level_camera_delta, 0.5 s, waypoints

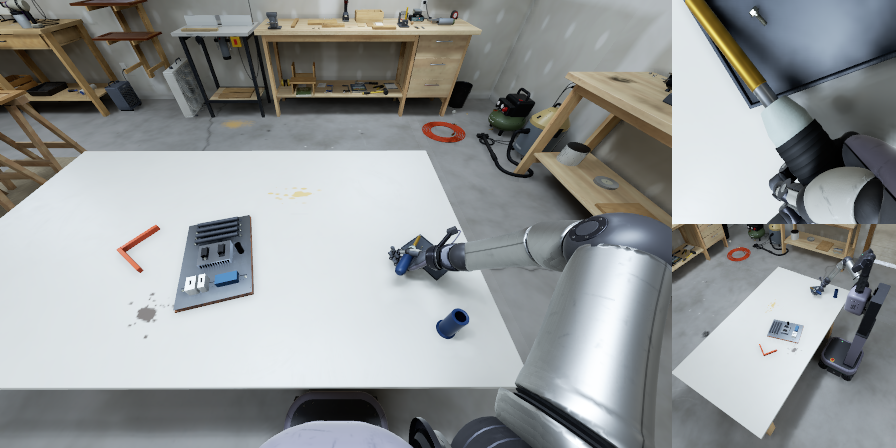R 178 590 404, -79 7 61, -3 99 -16, 0, tips 14 55 98, 17 61 105, 4 32 102, -10 44 100. Base. Head 0 50. Camera 1407, 0 76 65, 100 0 0

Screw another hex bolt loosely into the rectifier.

R499495500506504511500t502512492i500493498m501495497r500501501 B500500500
